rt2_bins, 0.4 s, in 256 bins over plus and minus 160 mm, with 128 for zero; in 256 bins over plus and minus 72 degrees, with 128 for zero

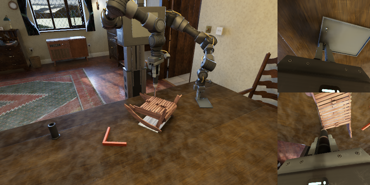R 473 -87 292, 1 0 -100, 50 -87 0, 31. L 462 320 15, 0 0 -100, 89 -46 0, 9. Base. Camera 1287 -552 657, -81 34 -47, 40 92 -2

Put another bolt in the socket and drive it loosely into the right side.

0 128 128 128 128 128 128 255 128 128 128 128 128 128 233 128 128 128
